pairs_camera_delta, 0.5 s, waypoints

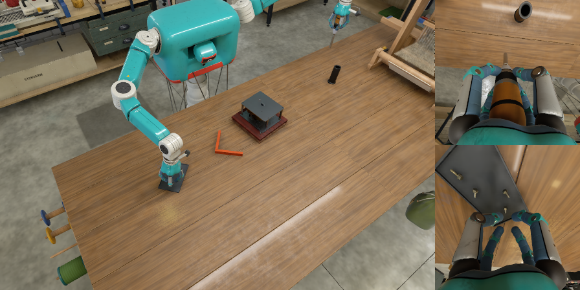R -197 147 1196, -11 70 71, 2 71 -70, 25, tips 0 -19 123, 19 0 123, 0 19 123, -18 0 123. L 646 -644 1529, 0 62 79, -10 78 -62, 28, tips 0 20 122, 22 0 122, 0 -21 122, -19 0 122. Base. Camera 1845, 0 -62 -79

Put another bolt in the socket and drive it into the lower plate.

R: position x=-9 y=+21 z=+23 rotation rx=+0.0 ry=-0.6 rz=-0.8 grip=-1 thumb thumb_x=+0 thumb_y=+0 thumb_z=+0 index index_x=+0 index_y=+0 index_z=+0 middle middle_x=+0 middle_y=+0 middle_z=+0 ring ring_x=+0 ring_y=+0 ring_z=+0 | L: position x=+0 y=-1 z=-1 grip=-15 thumb thumb_x=+2 thumb_y=-21 thumb_z=-11 index index_x=-33 index_y=+1 index_z=-22 middle middle_x=+9 middle_y=+31 middle_z=-20 ring ring_x=+18 ring_y=+1 ring_z=-9
